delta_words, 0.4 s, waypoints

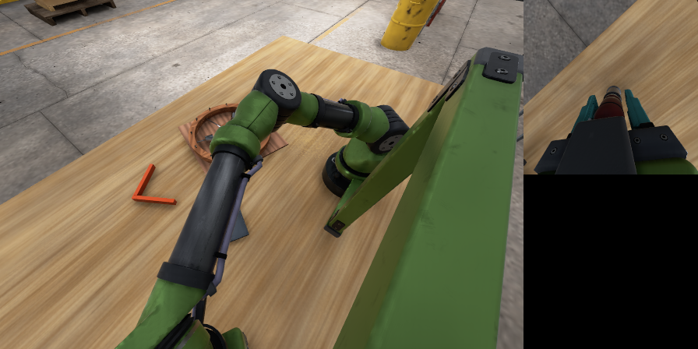R -46 391 -105, 14 93 -33, -92 0 -38, 50. Camera 534, 0 83 55, 100 0 0

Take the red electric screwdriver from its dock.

R up 6 tipaway 0 close 21
